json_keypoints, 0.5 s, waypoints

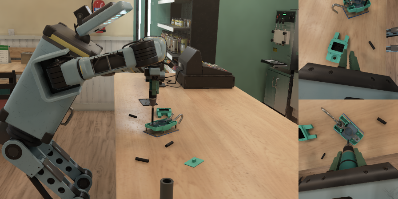R 463 -1 199, 1 1 -100, 1 -100 -1, 37. L 511 310 123, 1 -60 -80, -100 -1 0, 9. Base. Camera 293 -1575 578, 9 96 -26, 100 -9 2
{"right": {"points": [461.8, -1.8, 319.1, 462.4, 27.9, 199.4, 463.1, -29.0, 198.9]}, "left": {"points": [510.1, 382.7, 218.8, 496.6, 310.0, 123.2, 525.3, 310.2, 123.3]}, "base": [0.0, 0.0, 0.000]}

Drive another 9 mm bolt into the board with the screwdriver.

{"right": {"points": [461.7, -4.0, 321.4, 462.5, 7.7, 201.5, 462.7, -12.3, 201.2]}, "left": {"points": [510.1, 383.0, 218.0, 496.2, 310.1, 122.6, 525.6, 310.2, 122.7]}, "base": [0.0, 0.4, 0.000]}
